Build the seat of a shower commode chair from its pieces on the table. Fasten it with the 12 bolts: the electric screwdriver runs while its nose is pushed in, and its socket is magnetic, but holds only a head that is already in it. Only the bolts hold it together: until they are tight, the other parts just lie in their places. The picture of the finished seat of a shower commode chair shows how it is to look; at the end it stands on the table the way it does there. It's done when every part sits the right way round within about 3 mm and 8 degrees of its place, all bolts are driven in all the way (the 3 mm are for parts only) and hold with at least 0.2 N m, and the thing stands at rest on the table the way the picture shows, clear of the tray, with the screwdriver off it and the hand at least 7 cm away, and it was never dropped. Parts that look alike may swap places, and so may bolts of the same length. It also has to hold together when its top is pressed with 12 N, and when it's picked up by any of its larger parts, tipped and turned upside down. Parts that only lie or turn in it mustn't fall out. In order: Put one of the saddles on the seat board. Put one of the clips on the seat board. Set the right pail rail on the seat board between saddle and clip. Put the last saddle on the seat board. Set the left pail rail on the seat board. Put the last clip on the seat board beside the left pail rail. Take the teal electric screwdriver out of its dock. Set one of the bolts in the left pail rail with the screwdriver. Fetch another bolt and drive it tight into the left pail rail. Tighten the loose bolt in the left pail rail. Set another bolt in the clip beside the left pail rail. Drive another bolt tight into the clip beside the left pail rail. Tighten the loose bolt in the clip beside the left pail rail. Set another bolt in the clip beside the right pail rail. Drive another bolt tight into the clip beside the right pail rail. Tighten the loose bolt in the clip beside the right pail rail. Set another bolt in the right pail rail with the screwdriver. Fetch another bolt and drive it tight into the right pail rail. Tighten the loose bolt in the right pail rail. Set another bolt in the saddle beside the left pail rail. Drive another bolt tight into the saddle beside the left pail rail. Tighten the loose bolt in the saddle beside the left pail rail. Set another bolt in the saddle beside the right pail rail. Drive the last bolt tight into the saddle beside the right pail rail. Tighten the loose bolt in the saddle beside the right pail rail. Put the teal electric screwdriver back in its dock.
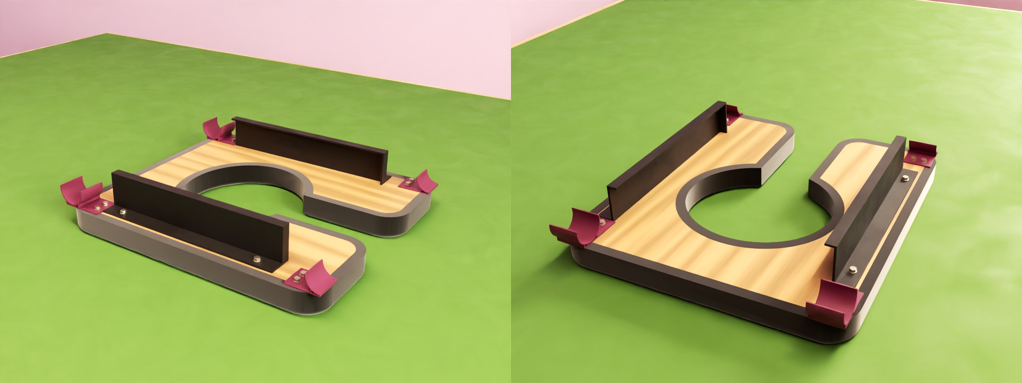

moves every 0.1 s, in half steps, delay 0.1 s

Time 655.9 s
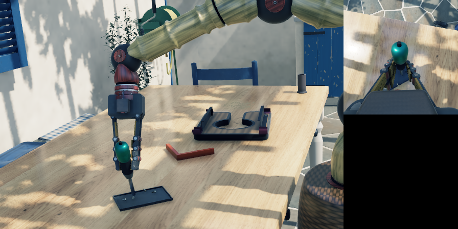C515 R459614558497594466400500510030e561518566

R530518454551456504500
R531524461548458507500
R530524471541464508500
R526520481531472507500
R517510491517484505500
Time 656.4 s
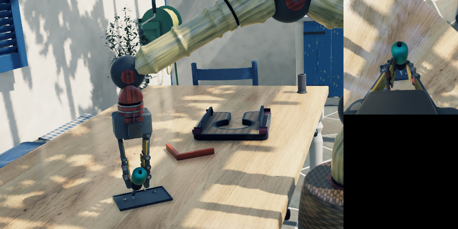C515 R466621548497600508404499473030e566516552

hold
R501494501
hold
hold
hold
hold
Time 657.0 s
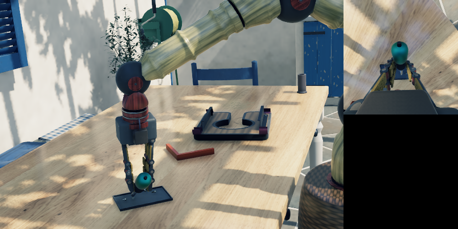C515 R467623547495599513405500469030e568516550

hold
hold
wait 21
R503498503497506506500
R504502507495512514500
R506504508494512519500
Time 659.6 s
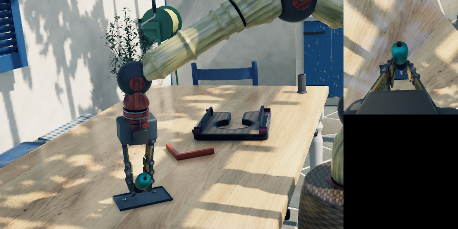C515 R467623547493599512404497472030e569516550

R503502506494512519500
R503502503495510514500
R503500503496508510500
R502498504
R500494506
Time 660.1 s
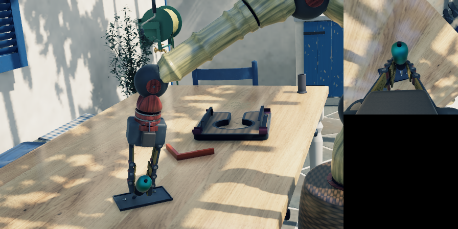C515 R467625548481598509403483481030e576515552

R502496507
R502496507
R502496507
R502496504
R502498504501498496500
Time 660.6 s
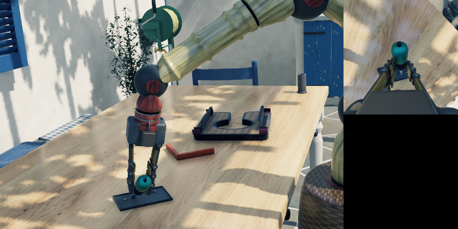C515 R467626550481598509403483481030e576516552

R500498506504494490500
R496498507508488480500
R495498506509482470500
R495498506510478466500
R496498504509476464500
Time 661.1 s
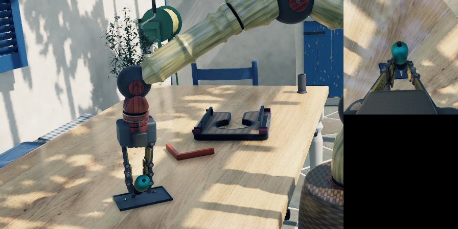C515 R466626551497599514404501471030e567517551

R497498506509474464500
R497498506509476467500
R500498506504488484500
R504496507496504504500
R507494510489514523500
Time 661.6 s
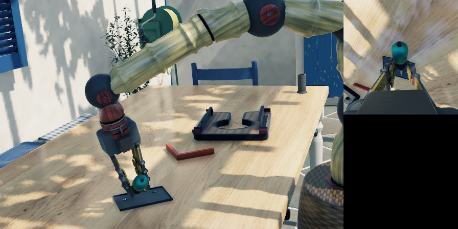C515 R464626552517596523414526457030e551523548

R506496511488520530500
R503496508488524533500
R502496507488526533500
R502496507490518526500
R502496510493510516500e526504508
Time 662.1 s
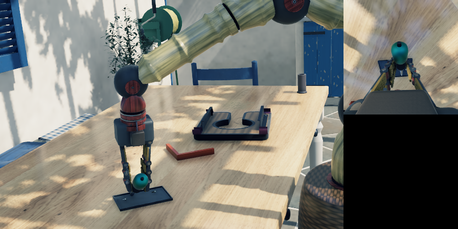C515 R465626555493599513404497474030e565517552

R500496508
R502496507499502501500
R502494504
R502494507
R503492506
